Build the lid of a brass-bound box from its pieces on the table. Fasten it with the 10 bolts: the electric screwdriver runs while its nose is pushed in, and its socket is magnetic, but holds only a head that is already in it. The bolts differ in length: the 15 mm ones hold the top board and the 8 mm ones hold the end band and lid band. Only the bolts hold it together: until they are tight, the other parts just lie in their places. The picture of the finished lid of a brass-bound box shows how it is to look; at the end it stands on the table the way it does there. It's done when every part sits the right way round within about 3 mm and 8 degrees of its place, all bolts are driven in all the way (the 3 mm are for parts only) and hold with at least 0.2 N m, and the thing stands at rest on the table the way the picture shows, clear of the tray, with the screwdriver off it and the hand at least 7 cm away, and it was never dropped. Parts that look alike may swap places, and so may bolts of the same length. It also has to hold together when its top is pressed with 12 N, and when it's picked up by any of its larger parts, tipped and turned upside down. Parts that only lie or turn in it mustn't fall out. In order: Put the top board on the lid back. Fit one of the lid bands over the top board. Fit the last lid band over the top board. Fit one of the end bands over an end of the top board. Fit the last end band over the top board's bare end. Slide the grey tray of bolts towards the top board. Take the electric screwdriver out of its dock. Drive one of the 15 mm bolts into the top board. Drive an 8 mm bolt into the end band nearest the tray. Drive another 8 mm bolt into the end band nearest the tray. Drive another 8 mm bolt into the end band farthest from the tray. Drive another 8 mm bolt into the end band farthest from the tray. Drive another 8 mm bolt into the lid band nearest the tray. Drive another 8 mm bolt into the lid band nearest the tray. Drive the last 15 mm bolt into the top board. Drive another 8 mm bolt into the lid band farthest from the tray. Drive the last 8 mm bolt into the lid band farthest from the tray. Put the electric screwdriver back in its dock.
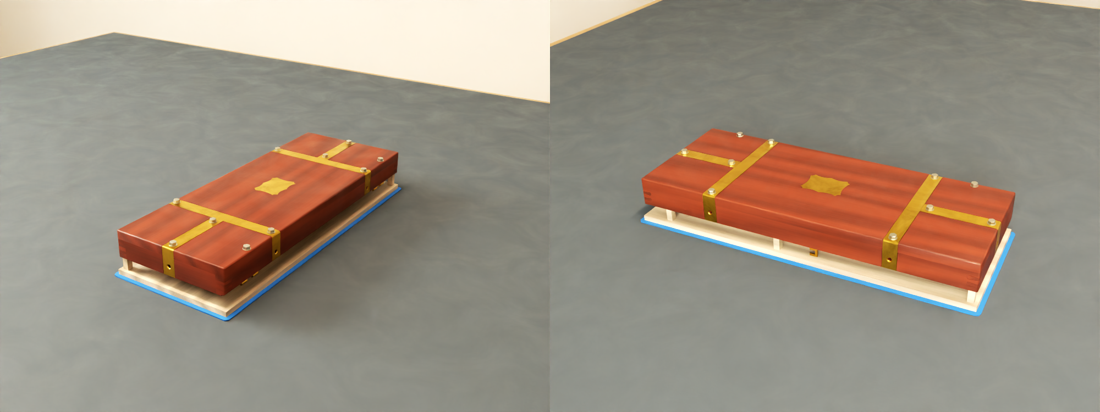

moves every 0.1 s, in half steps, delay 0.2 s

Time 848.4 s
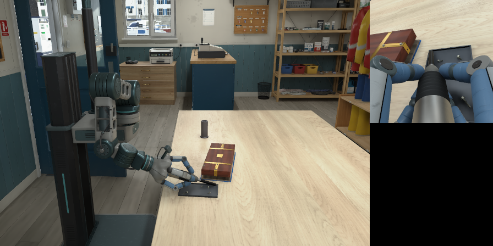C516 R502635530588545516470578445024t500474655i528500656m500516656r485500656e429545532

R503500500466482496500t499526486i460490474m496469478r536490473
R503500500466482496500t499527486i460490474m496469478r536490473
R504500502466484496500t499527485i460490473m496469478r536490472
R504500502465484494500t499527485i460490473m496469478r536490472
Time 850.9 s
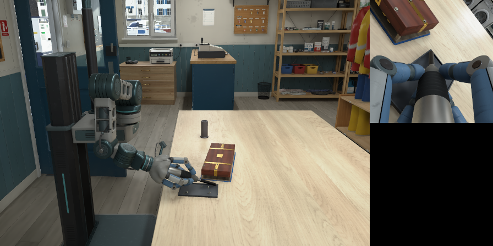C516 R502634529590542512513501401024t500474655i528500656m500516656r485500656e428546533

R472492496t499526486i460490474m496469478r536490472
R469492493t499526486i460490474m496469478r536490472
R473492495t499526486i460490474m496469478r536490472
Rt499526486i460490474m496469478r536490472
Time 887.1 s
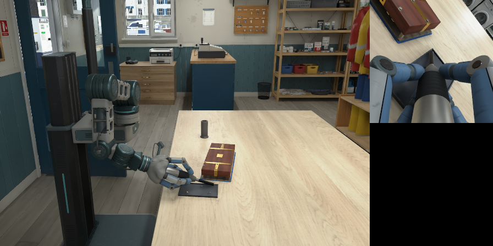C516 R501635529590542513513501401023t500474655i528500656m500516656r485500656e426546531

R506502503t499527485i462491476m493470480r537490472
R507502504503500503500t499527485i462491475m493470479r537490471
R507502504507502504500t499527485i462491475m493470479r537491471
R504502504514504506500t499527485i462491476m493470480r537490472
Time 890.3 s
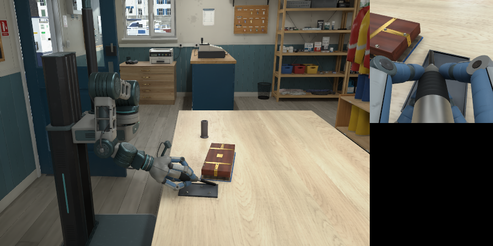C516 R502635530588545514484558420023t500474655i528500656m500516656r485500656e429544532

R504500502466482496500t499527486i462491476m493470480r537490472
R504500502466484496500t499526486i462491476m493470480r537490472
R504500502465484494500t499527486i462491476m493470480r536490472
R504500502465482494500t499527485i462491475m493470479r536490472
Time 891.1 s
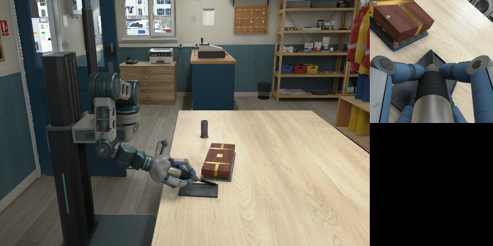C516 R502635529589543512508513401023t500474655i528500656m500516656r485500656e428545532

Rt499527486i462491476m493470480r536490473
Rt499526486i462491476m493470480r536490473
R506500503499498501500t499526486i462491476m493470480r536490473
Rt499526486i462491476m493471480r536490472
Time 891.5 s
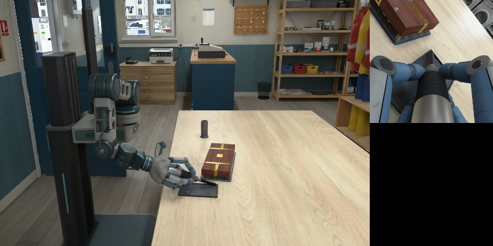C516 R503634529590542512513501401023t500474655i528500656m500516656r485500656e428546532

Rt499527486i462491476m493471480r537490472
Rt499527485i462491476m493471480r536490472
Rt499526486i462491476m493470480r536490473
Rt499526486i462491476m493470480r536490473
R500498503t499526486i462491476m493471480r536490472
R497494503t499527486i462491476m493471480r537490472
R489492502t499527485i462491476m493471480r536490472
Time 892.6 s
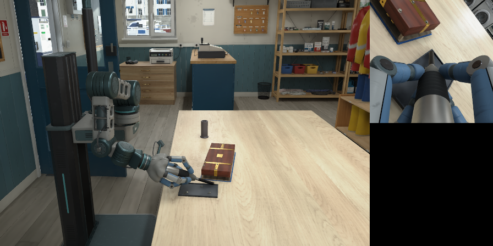C516 R499633529590543513514501401023t500474655i528500656m500516656r485500656e425544532

R487496498t499527486i462491476m493471480r537490472
Rt499527485i462491476m493471480r536490472
Rt499526486i462491476m493471480r536490473
Rt499526486i462491476m493471480r536490472
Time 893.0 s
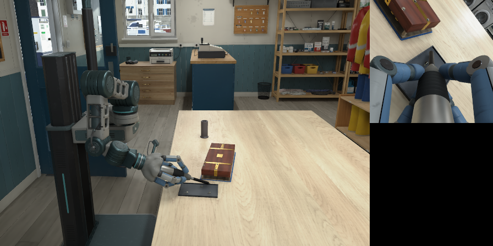C516 R496632528590543513514501401023t500474655i528500656m500516656r485500656e422543532

Rt499527486i462491476m493471480r537490472
Rt499527485i462491476m493471480r537490472
Rt499526485i462491476m493471480r536490472
Rt499526486i462491476m493471480r536490472
Rt499526486i462491476m493471480r536490472
Rt499527485i462491476m493471480r537490472
Rt499527485i462491476m493471480r537490472
Rt499526486i462491476m493471480r536490472
Rt499526486i462491476m493471480r536490472
Rt499527485i462491476m493471480r537490472
Rt499527485i462491476m493471480r537490472
Rt499526486i462491476m493471480r536490472
Rt499526486i462491476m493471480r536490472
Rt499527485i462491476m493471480r537490472
Rt499527485i462491476m493471480r537490472
Rt499526485i462491476m493471480r536490472
Rt499526486i462491476m493471480r536490472
Rt499527485i462491476m493471480r537490472
Rt499527485i462491476m493471480r537490472
Rt499526485i462491476m493471480r536490472
Rt499526486i462491476m493471480r536490472
Rt499527485i462491476m493471480r537490472
Rt499527485i462491476m493471480r537490472
Rt499526485i462491476m493471480r536490472
Rt499526485i462491476m493471480r536490472
Rt499527485i462491476m493471480r537490472
Rt499526485i462491475m493471480r537490471
Rt499526485i462491476m493471480r536490472
Rt499526485i462491476m493471480r536490472
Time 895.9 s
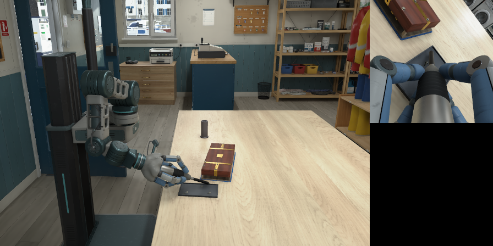C516 R496632528590543513514501401023t500474655i528500656m500516656r485500656e422543532

Rt499526485i462491476m493471480r536490472
Rt499526486i462491476m493471481r537490472
Rt499526486i462491476m493471481r537490472
Rt499526485i462491476m493471480r537490472
Rt499527485i462491476m493471480r536490472
Rt499526485i462491476m493471480r536490472
Rt499526485i462491476m493471480r537490472
Rt499526486i462491476m493471481r537490472
Rt499526486i462491476m493471481r537490472
Rt499526485i462491476m493471480r536490472
Rt499527485i462491476m493471480r536490472
Rt499526486i462491476m493471481r537490472
Rt499526485i462491475m493471480r537490471
R503480500500500508500t499526485i462491476m493471480r537490472
R507452502496500520500t499526485i462491476m493471480r536490472
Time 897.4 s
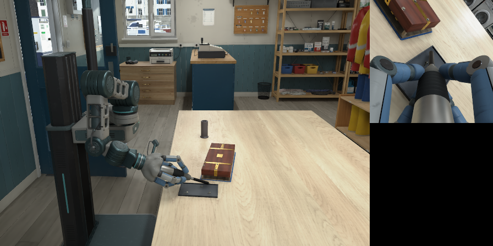C516 R496632528590543513514501401023t500474655i528500656m500516656r485500656e422543532

R518426505495500532500t499526485i462491476m493471480r536490472
R527412508493500542500t499526486i462491476m493471481r537490472
R538412514490498545500t499526486i462491476m493471481r537490472
R549422526490496545500t499526485i462491476m493471480r536490472
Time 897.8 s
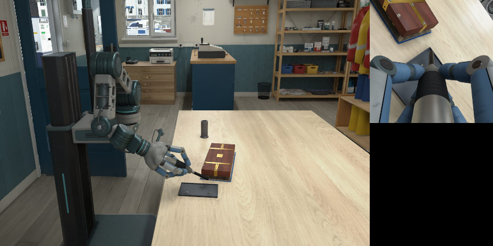C516 R498620528578561511514500401023t500474655i528500656m500516656r485500656e433520547

R561438536491496544500t499526485i462491476m493471480r536490472
R569452545490496542500t499526485i462491476m493471480r536490472
R577462554489494543500t499526485i463491476m493471480r536490472
R584468558489494543500t499526485i463491476m493471480r536490472
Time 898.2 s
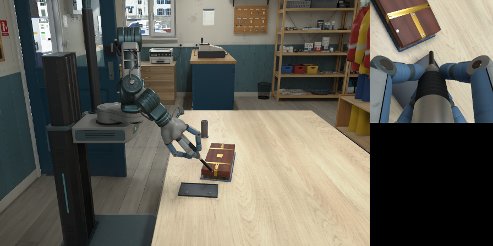C516 R510608536555583508517498401023t500474655i528500656m500516656r485500656e450505574

R587474561487494542500t499526485i463491476m493471480r536490472
R587478561489494541500t499526485i463491476m493471480r536490472
R585482563489494541500t499526485i463491476m493471480r536490472
R586486560489494541500t499526486i463491476m493471481r536490473
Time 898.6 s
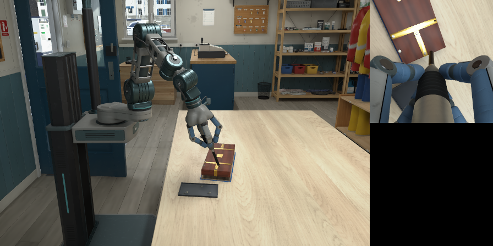C516 R526603548527596502523496403023t500474655i528500656m500516656r485500656e465504591

R574492554489494535500t499526486i463491476m493471481r536490473
R559496543490496528500t499526485i463491476m493471480r536490472
R537496528494498517500t499527485i463491476m493471480r536490472
R518498513t499526485i463491476m493471480r536490472
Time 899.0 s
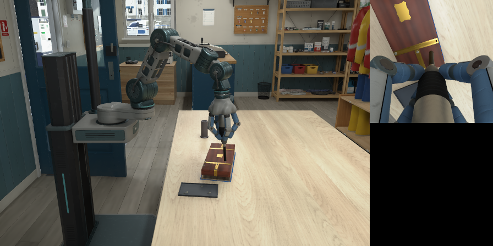C516 R540602559502600496528496404023t500474655i528500656m500516656r485500656e482511597

R504498502499500501500t499526485i463491476m493471480r536490472
Rt499526485i463491476m493471480r536490472
Rt499526485i463491476m493471480r536490472
Rt499526485i463491476m493471480r536490472
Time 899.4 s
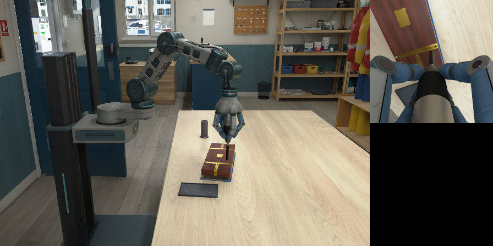C516 R543602560498600495528495404023t500474655i528500656m500516656r485500656e485512598

Rt499526485i463491476m493471480r536490472
Rt499526485i463491476m493471480r536490472
Rt499526485i463491476m493471480r536490472
Rt499526485i463491476m493471480r536490472
Rt499526485i463491476m493471480r536490472
Rt499526485i463491476m493471480r536490472
Rt499526485i463491476m493471480r536490472
Rt499526485i463491476m493471480r536490472
Rt499526485i463491476m493471480r536490472
Rt499526485i463491476m493471480r536490472
Rt499526485i463491476m493471480r536490472
Rt499526485i463491476m493471480r536490472
Rt499526485i463491476m493471480r536490472
Rt499526485i463491476m493471480r536490472
Rt499526485i463491476m493471480r536490472
Rt499526485i463491476m493471480r536490472
Rt499526485i463491476m493471480r536490472
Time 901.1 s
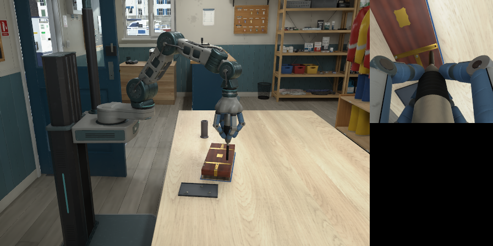C516 R543602560499600494528495404023t500474655i528500656m500516656r485500656e485512598

Rt499526485i463491476m493471480r536490472
Rt499526485i463491476m493471480r536490472
Rt499526485i463491476m493471480r536490472
R507502502t499526485i463491476m493471480r536490472
R515506505t499526485i463491476m493471480r536490472
R518506505t499526485i463491476m493471480r536490472
R514504503t499526485i463491476m493471480r536490472
R507502502t499526485i463491476m493471480r536490472
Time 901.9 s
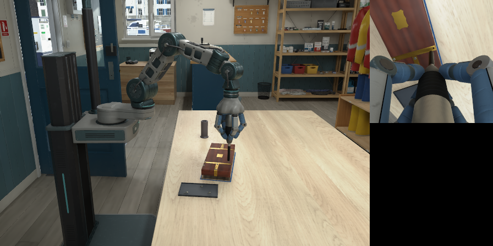C516 R545603561498600495528495404023t500474655i528500656m500516656r485500656e487514598

R501504501t499526485i463491476m492471480r536490472
R499504501t499526485i463491476m492471480r536490472
R499504499t499526485i463491476m492471480r536490472
R499502499t499526485i463491476m492471480r536490472
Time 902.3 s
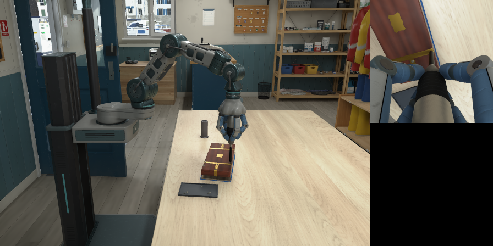C516 R546604561498600494528495404023t500474655i528500656m500516656r485500656e488515598

R499502499t499526485i463491476m492471480r536490472
R500502500t499526485i463491476m492471480r536490472
R500502500t499526485i463491476m492471480r536490472
Rt499526485i463491476m492471480r536490472
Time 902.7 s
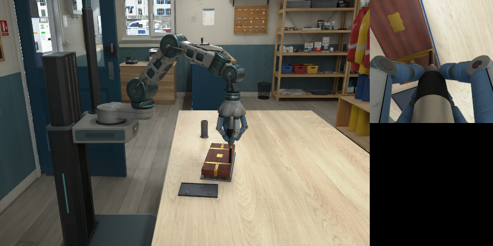C516 R546606561498600495528495404023t500474655i528500656m500516656r485500656e488515598

R499498501t499526485i463491476m492471480r536490472
Rt499526485i463491476m492471480r536490472
Rt499526485i463491476m492471480r536490472
R500498500t499526485i463491476m492471480r536490472
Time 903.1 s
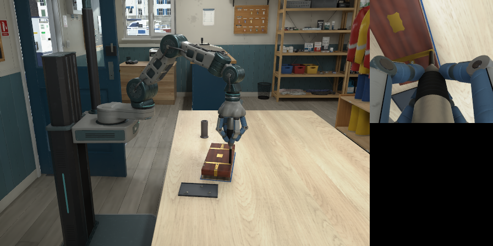C516 R546606561499600494528495404023t500474655i528500656m500516656r485500656e488515598

Rt499526485i463491476m492471480r536490472
Rt499526485i463491476m492471480r536490472
Rt499526485i463491476m492471480r536490472
Rt499526485i463491476m492471480r536490472
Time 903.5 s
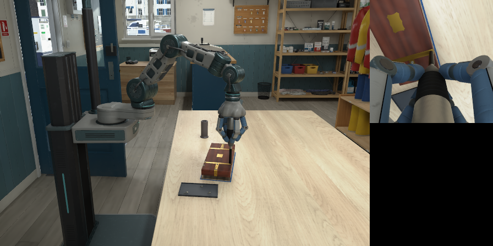C516 R546606561499600494528495404023t500474655i528500656m500516656r485500656e488515598

R499502501t499526485i463491476m492471480r536490472
R499504501t499526485i463491476m492471480r536490472
R499506501t499526485i463491476m492471480r536490472
R499506501t499526485i463491476m492471480r536490472
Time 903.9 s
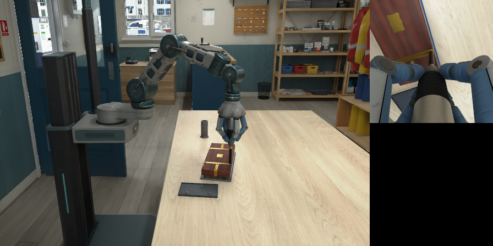C516 R546606561499600494528495404023t500474655i528500656m500516656r485500656e488515598

R497506500t499526485i463491476m492471480r536490472
Rt499526485i463491476m492471480r536490472
R499506499t499526486i463491477m492471481r536490472
R500506497t499526486i463491477m492471481r537490472
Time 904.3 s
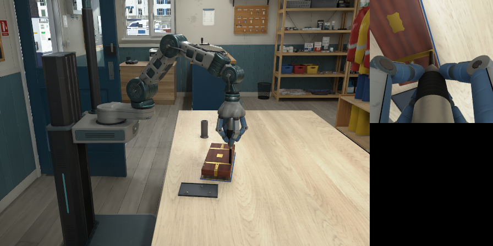C516 R546606561499600494528495404023t500474655i528500656m500516656r485500656e488515598

R500506497t499526485i463491476m492471480r537490471
R501508499500500500500t499526486i463491477m492471481r536490472
Rt499526485i463491476m492471480r536490472
R501506501t499526486i463491477m492471481r536490473
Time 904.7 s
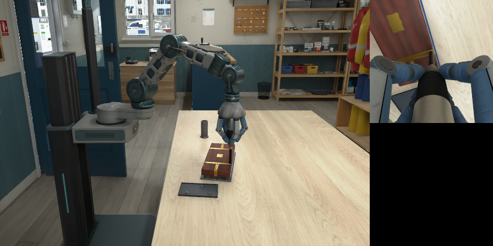C516 R546607561499600495528495404023t500474655i528500656m500516656r485500656e488515597

R500506503t499526485i463491476m492471480r536490472
Rt499526485i463491476m492471480r536490472
R500506503t499526485i463491476m492471480r536490472
R497506503t499526485i463491476m492471480r536490472
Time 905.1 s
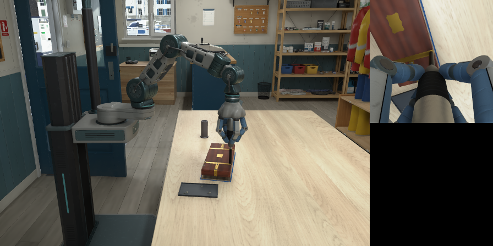C516 R546607561499600495528495404023t500474655i528500656m500516656r485500656e488515598

R497508500t499526485i463491476m492471480r536490472
Rt499526486i463491477m492471481r537490472
R497506497t499526486i463491477m492471481r537490472
R499506496t499526486i463491477m492471481r536490472
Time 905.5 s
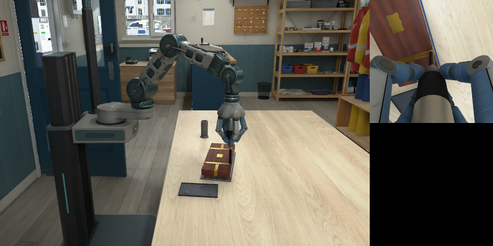C516 R546607561500600494528495404023t500474655i528500656m500516656r485500656e488515598

R502508496t499526486i463491477m492471481r537490472
R503508497t499526485i463491476m492471480r537490471
R503506500t499526486i463491477m492471481r536490472
R501506501t499526486i463491477m492471481r536490473
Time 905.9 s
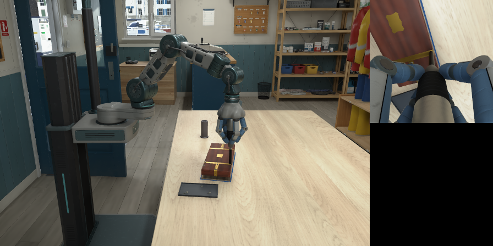C516 R546607561499600495529496404023t500474655i528500656m500516656r485500656e488515597

Rt499526485i463491476m492471480r536490472
R499508501t499526486i463491477m492471481r536490472
Rt499526486i463491477m492471481r536490472
Rt499526486i463491477m492471481r537490472
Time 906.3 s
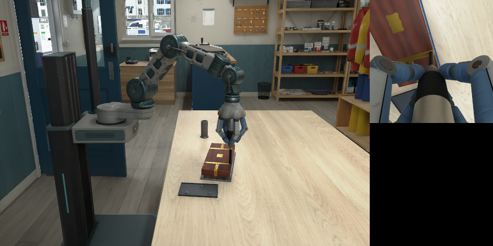C516 R546607561499600495528495404023t500474655i528500656m500516656r485500656e488515597

Rt499526486i463491477m492471481r537490472
Rt499526486i463491477m492471481r536490472
R500508500t499526486i463491477m492471480r536490472
Rt499526486i463491477m492471481r536490472
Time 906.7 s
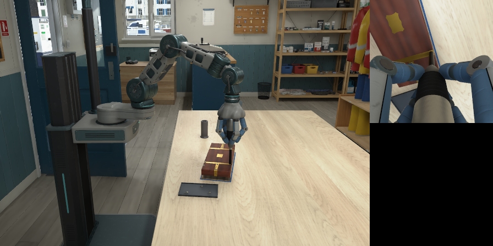C516 R546608561500600495528495404023t500474655i528500656m500516656r485500656e488515597

Rt499526486i463491477m492471481r537490472
Rt499526486i463491477m492471481r537490472
Rt499526486i463491477m492471480r536490472
Rt499526486i463491477m492471480r536490472
